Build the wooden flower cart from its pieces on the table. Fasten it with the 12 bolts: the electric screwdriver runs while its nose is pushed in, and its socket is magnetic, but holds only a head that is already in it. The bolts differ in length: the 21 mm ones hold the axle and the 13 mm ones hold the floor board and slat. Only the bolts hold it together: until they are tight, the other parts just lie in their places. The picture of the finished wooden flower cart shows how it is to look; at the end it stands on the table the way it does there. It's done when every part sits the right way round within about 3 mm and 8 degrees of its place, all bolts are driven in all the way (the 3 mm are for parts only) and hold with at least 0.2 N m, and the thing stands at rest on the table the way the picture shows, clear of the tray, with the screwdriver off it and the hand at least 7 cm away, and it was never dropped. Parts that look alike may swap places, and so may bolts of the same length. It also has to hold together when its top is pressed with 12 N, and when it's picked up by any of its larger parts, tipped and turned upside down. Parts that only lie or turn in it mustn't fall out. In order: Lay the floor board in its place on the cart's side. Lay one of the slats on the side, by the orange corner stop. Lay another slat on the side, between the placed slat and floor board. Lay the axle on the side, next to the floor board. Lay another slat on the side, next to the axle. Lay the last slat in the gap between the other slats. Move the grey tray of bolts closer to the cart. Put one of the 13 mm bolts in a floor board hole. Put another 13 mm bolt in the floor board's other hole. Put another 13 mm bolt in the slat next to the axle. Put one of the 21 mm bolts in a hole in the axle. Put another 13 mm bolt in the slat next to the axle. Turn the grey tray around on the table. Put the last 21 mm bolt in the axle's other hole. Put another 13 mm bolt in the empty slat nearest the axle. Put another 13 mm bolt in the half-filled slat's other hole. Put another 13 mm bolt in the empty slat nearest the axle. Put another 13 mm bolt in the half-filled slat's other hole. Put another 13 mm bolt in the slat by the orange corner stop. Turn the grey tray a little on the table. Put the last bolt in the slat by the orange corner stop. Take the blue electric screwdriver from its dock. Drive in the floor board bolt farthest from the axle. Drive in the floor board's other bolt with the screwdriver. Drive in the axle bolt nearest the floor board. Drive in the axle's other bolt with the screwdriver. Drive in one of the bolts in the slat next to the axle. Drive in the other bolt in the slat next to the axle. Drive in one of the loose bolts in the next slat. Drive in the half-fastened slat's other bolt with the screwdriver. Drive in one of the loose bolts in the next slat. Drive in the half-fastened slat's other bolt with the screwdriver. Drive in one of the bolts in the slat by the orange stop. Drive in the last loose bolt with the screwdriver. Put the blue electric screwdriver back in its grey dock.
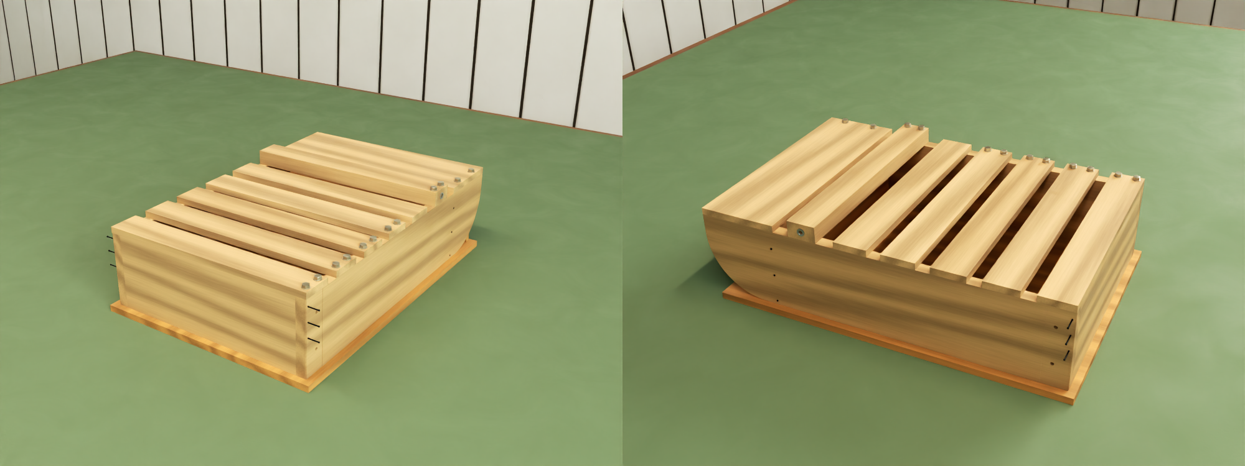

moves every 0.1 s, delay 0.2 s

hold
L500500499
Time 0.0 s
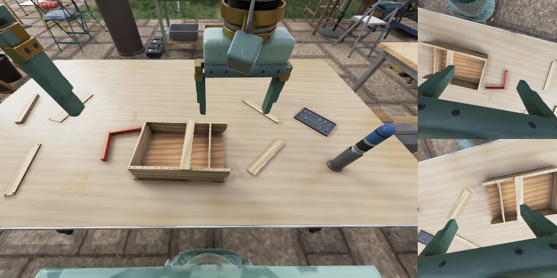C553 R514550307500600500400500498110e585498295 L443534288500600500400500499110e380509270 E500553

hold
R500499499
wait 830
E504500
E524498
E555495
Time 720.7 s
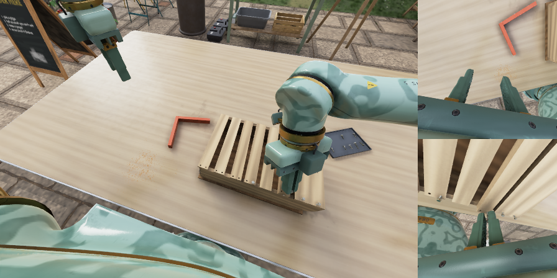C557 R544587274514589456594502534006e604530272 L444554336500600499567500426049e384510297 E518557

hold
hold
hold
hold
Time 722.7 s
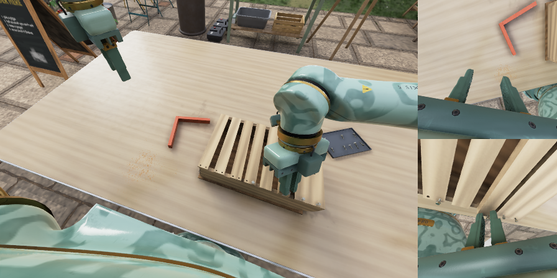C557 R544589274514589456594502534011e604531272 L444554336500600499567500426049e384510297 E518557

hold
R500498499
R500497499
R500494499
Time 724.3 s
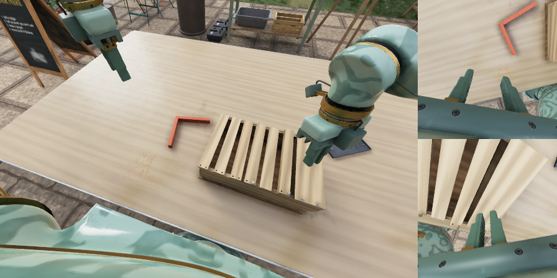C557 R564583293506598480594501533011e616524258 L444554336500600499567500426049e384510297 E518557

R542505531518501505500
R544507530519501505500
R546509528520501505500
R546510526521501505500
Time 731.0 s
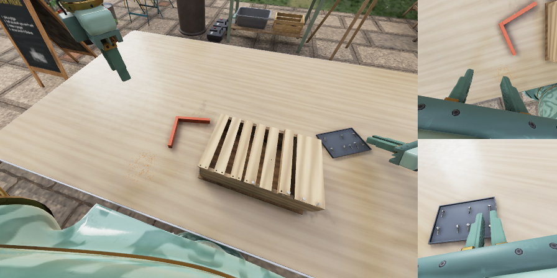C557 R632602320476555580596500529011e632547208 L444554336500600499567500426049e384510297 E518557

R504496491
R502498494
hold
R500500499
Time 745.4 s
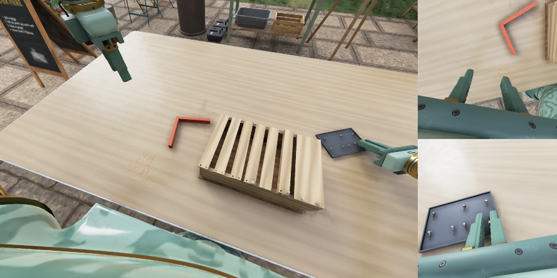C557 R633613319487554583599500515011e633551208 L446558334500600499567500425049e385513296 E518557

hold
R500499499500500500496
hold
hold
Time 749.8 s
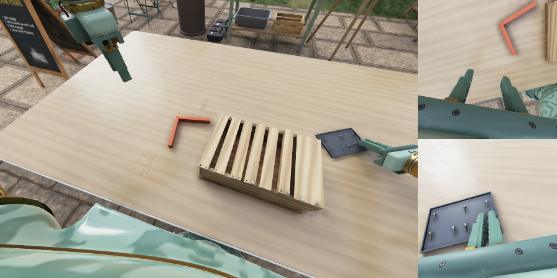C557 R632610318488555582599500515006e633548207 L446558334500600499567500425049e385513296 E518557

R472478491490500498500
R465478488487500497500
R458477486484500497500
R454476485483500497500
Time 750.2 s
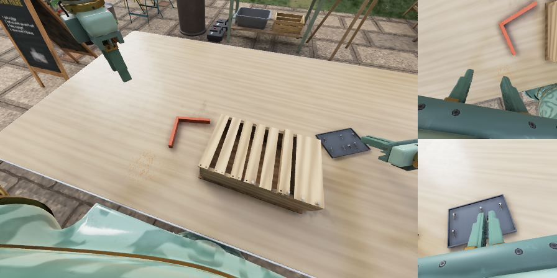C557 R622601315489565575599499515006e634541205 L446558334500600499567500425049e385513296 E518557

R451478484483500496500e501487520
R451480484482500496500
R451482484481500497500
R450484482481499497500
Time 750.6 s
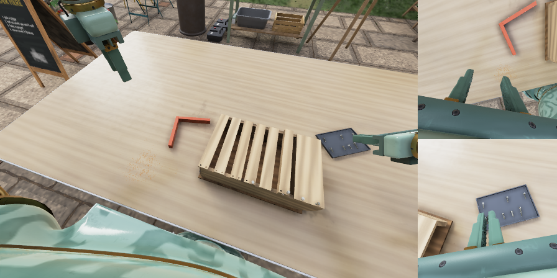C557 R603592309494581558599496515006e634536212 L446558334500600499567500425049e385514296 E518557

R449486481481499496500
R447488483480499496500
R446491484480499497500
R447494483480499497500
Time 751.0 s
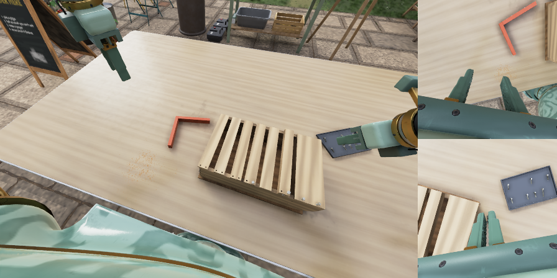C557 R581581304499594535599495516006e629525234 L444554336500600500567500426049e384510297 E518557

R448496482480499497500
R446498481480499497500
R445500481480500498500
R447501481480500498500
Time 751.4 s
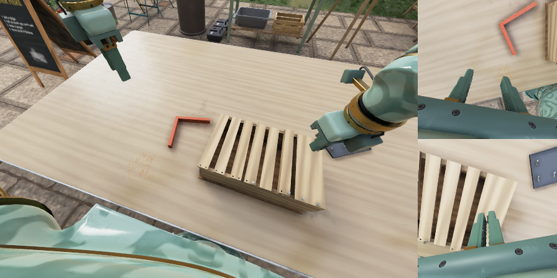C557 R559579297504600507598494518006e616518258 L444554336500600499567500426049e384510297 E518557

R449503481481499498500
R452506483482499498500
R456509484484500498500
R464513487487500499500
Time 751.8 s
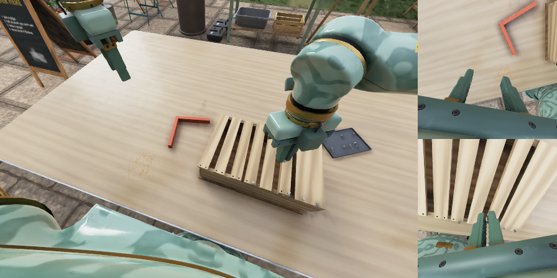C557 R537580289509597479598495519006e596520276 L444554336500600499567500426049e384510297 E518557

R473515490490500499500
R485515494
R494513497498500500500
R499509498
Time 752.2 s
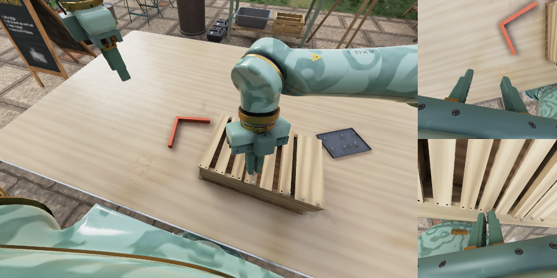C557 R523586284512592462598495520006e584526283 L444554336500600499567500426049e384510297 E518557

R499505499500500501500
hold
R500500499
hold
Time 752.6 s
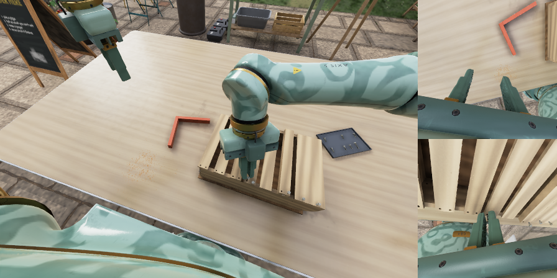C557 R522590283512591461598496520006e584528283 L444554336500600499567500426049e384510297 E518557

hold
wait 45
R500501500
R500502500
R499503499
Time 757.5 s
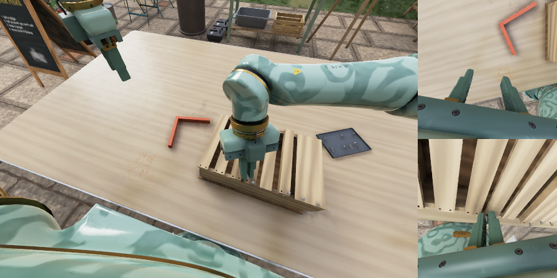C557 R522590283511592461598496520006e584528283 L444554336500600499567500426049e384510297 E518557

hold
R499502499
R500502499
R500502498
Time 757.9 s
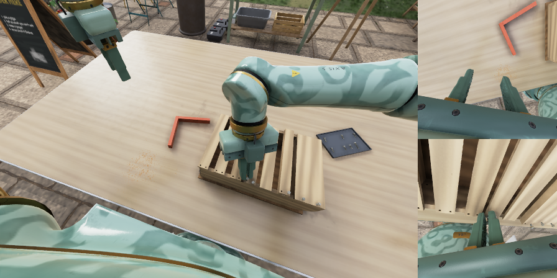C557 R522591283511592461598496520006e584528283 L444554336500600499567500426049e384510297 E518557

hold
R500503498
R501503498
hold
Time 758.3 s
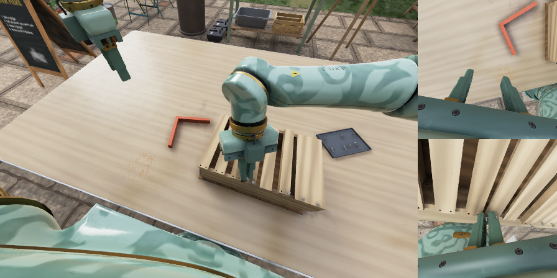C557 R522591283511592461598496520006e584528283 L444554336500600499567500426049e384510297 E518557

hold
R501503499
hold
hold
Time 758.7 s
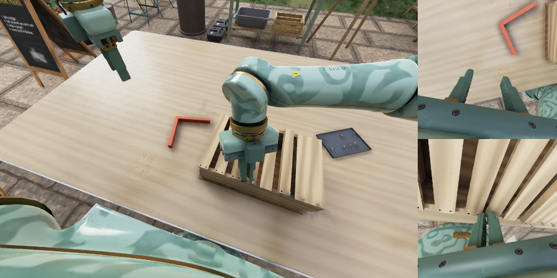C557 R522591283511592461598496520006e584529283 L444554336500600499567500426049e384510297 E518557

R501504499
hold
hold
hold
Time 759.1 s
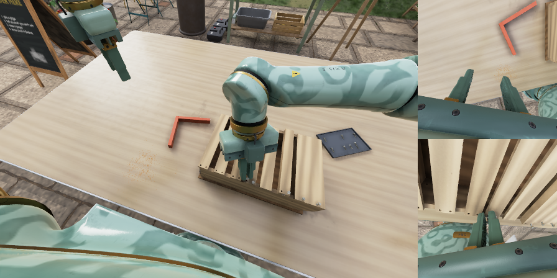C557 R522591283511591461598497520006e584529283 L444554336500600499567500426049e384510298 E518557

hold
hold
hold
hold
hold
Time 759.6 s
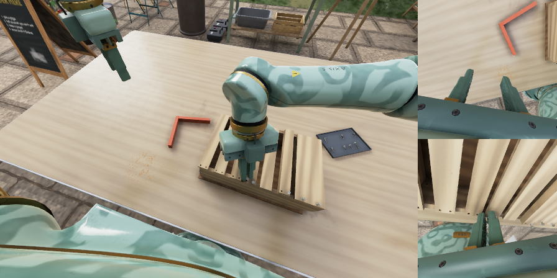C557 R522591283511591461598497520006e584529283 L444554336500600499567500426049e384510298 E518557

hold
hold
R501503498
R501502498
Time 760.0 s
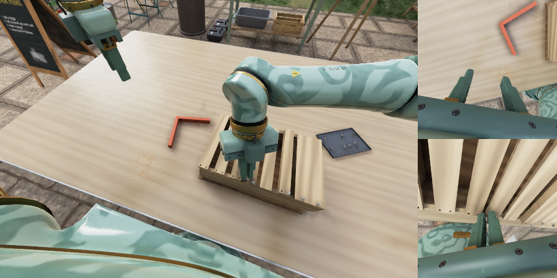C557 R522591283511591461598497520006e584529283 L444554336500600499567500426049e384510298 E518557

R500500499
R500498499
R500498500
R501498500
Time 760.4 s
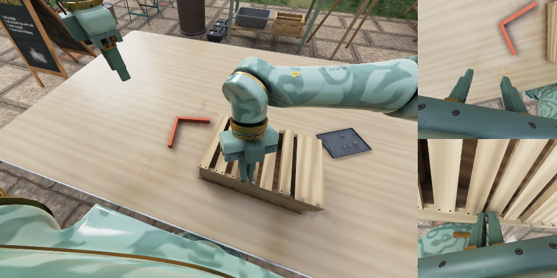C557 R522590283511592461598496520006e584528283 L444554336500600499567500426049e384510297 E518557

hold
R500499500
hold
hold
hold
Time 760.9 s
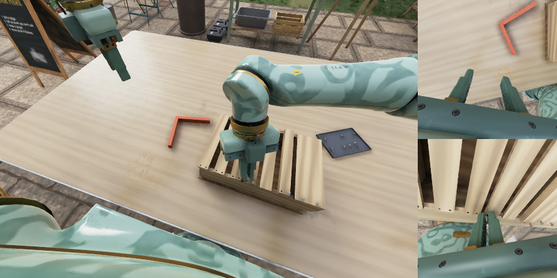C557 R522590283511592461598496520006e584528283 L444554336500600499567500426049e384510297 E518557

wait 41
R501500500
R501501501
hold
R500501499
R500501498
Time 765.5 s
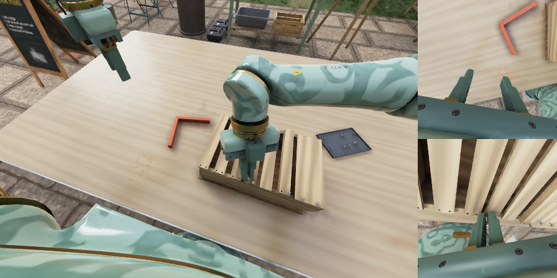C557 R522590284511592461598496520006e584528283 L444554336500600499567500426049e384510297 E518557

R500501498
hold
hold
R500500499
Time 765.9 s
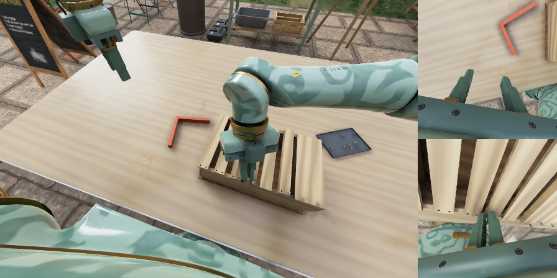C557 R522591283511592461598496520006e584529283 L444554336500600499567500426049e384510297 E518557

R501500499
R501500500
hold
R499499501
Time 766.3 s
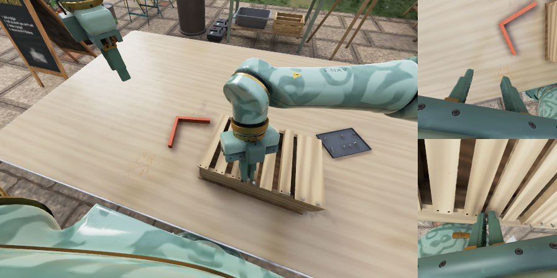C557 R522591283511592461598496520006e584529283 L444554336500600499567500426049e384510297 E518557

hold
R499500500
R500501500
hold
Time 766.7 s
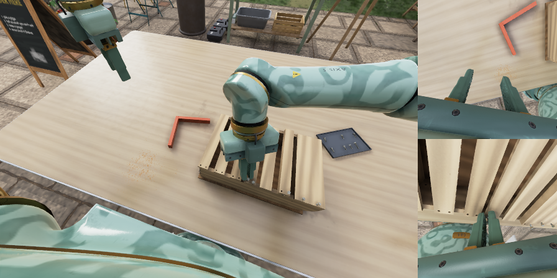C557 R522591283511592461598496520006e584529283 L444554336500600499567500426049e384510297 E518557

hold
hold
hold
hold
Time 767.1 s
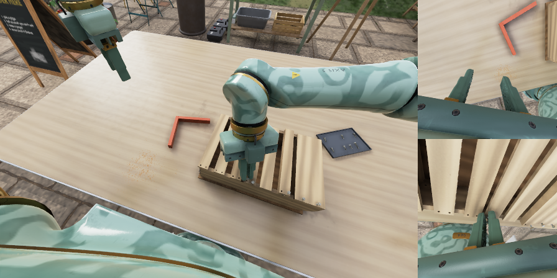C557 R522591283511592461598496520006e584529283 L444554336500600499567500426049e384510297 E518557

hold
hold
hold
hold
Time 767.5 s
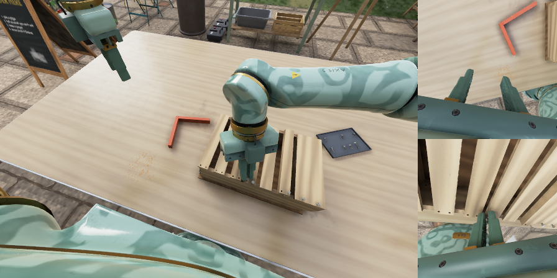C557 R522591283511592461598496520006e584529283 L444554336500600499567500426049e384510297 E518557

hold
hold
hold
hold
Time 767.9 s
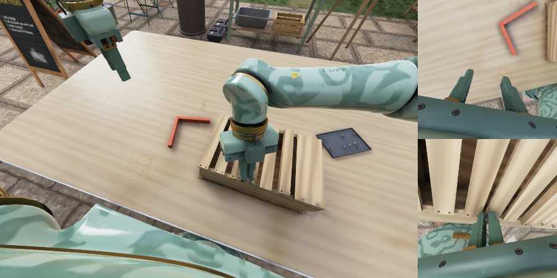C557 R522591283511592461598496520006e584529283 L444554336500600499567500426049e384510297 E518557

R500500500
hold
hold
hold
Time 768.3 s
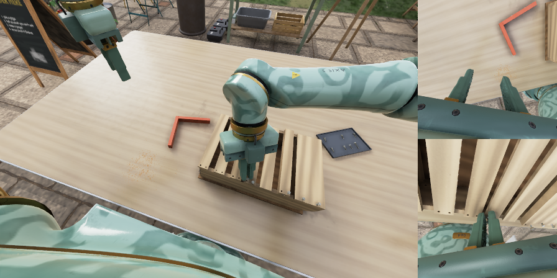C557 R522591283511592461598496520006e584529283 L444554336500600499567500426049e384510297 E518557

hold
hold
hold
hold
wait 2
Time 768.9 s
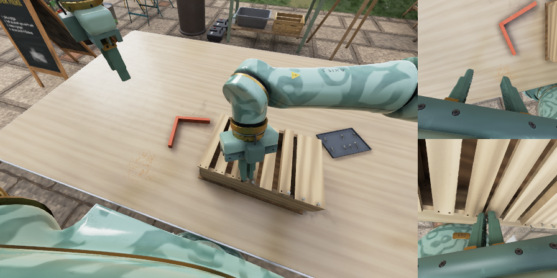C557 R522591283511592461598496520006e584529283 L444554336500600499567500426049e384510297 E518557

hold
hold
hold
hold
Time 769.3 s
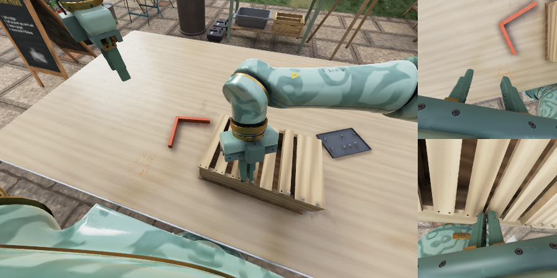C557 R522591283511592461598496520006e584529283 L444554336500600499567500426049e384510297 E518557

hold
R500499500
hold
hold
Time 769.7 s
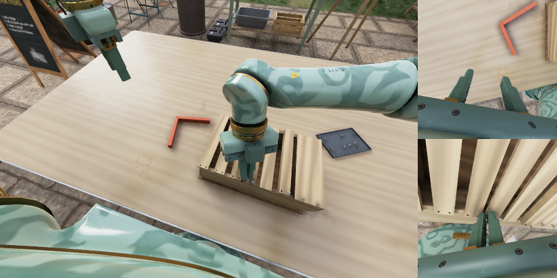C557 R522591283511592461598496520006e584529283 L444554336500600499567500426049e384510297 E518557

hold
hold
hold
hold
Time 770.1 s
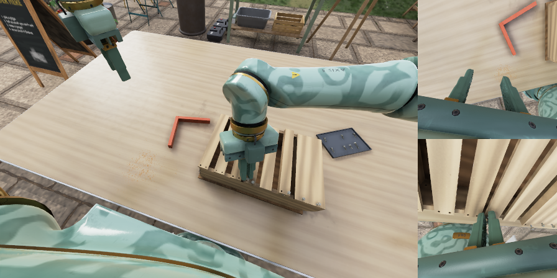C557 R522591283511592461598496520006e584529283 L444554336500600499567500426049e384510297 E518557

hold
hold
hold
hold
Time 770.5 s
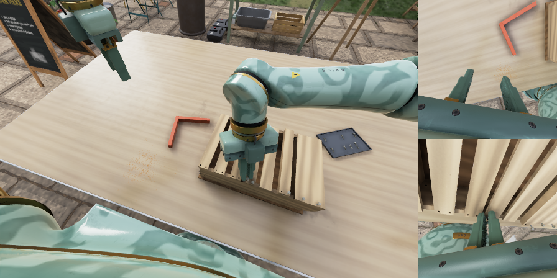C557 R522591283511592461598496520006e584529283 L444554336500600499567500426049e384510297 E518557

hold
hold
hold
hold
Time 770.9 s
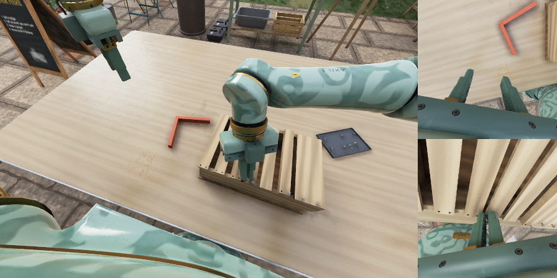C557 R522591283511592461598496520006e584529283 L444554336500600499567500426049e384510297 E518557

hold
hold
hold
hold
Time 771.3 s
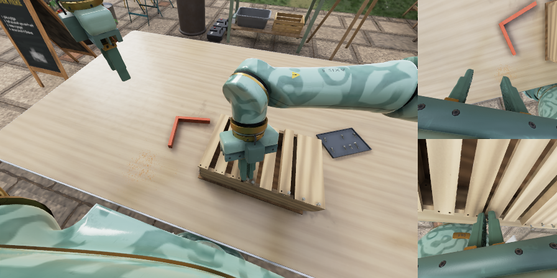C557 R522591283511592461598496520006e584529283 L444554336500600499567500426049e384510297 E518557

hold
hold
hold
hold
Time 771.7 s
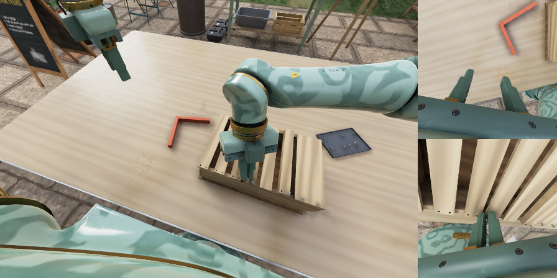C557 R522591283511592461598496520006e584529283 L444554336500600499567500426049e384510297 E518557

hold
hold
hold
hold
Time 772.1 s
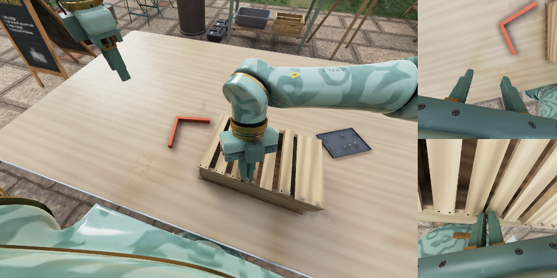C557 R522591283511592461598496520006e584529283 L444554336500600499567500426049e384510297 E518557

hold
hold
hold
hold
